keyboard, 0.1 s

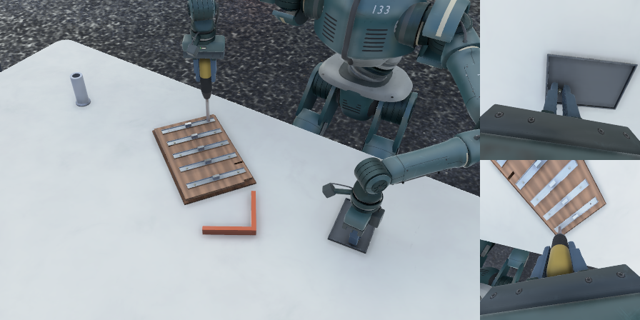R -93 753 1149, 1 100 1, -100 1 5, 33. L 285 917 707, 0 100 0, 55 0 84, 11. Base. Camera 1692, 0 68 73, 100 -1 0

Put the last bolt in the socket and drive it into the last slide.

R> x32 L> d1 r1 s1
